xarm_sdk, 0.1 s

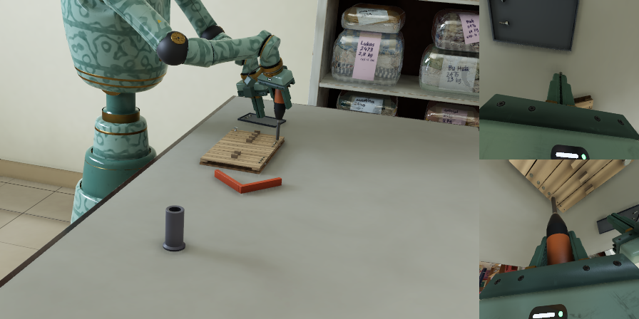R 550 -5 142, 23 39 -89, -87 50 -1, 37. L 452 132 57, 26 13 -96, 93 -31 21, 2. Base. Camera 902 -1881 643, -23 91 -34, 96 27 6
right.set_servo_cartesian([550.1, -5.3, 141.8, -179.5, 27.2, -119.5])
right.set_gripper_position(286)
left.set_servo_cartesian([451.9, 132.1, 56.9, 167.6, -11.8, 74.3])
left.set_gripper_position(14)
base.move(0.0, 0.0, 0.0)

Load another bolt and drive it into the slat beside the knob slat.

right.set_servo_cartesian([549.7, -4.6, 136.3, -179.5, 27.1, -119.5])
right.set_gripper_position(1)
left.set_servo_cartesian([449.3, 101.1, 59.0, 162.8, -17.4, 69.5])
left.set_gripper_position(24)
